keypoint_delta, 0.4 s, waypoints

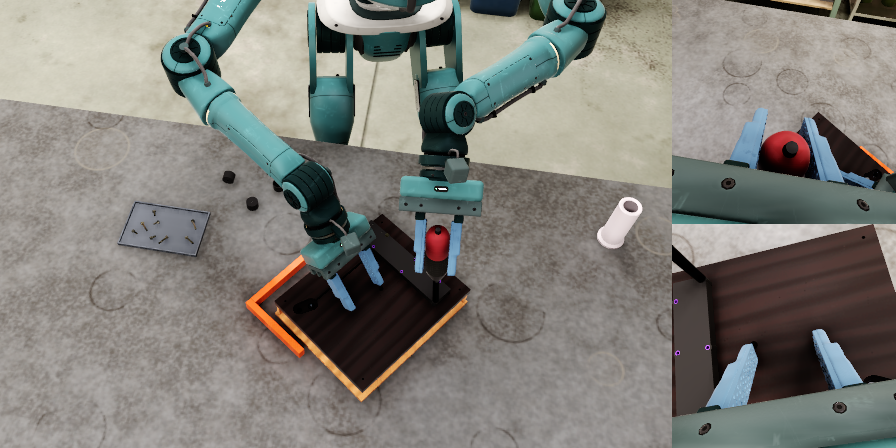R 47 1004 515, 41 81 -42, -71 0 -70, 56. L 143 831 466, -6 60 -79, -98 11 16, 33. Base. Camera 1830, 0 84 54, 100 0 0

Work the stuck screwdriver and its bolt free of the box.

R502517499496504502496503502 L499503497522497497475503505
